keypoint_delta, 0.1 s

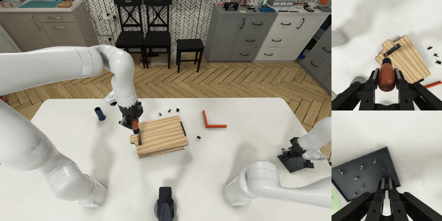R 662 791 323, 0 100 0, -100 0 7, 6. L -144 554 386, 0 100 0, 42 0 91, 34. Camera 1581, 0 77 63, 100 0 0

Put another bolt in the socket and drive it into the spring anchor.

R500500500494500500506500500 L500505499486500469514500531
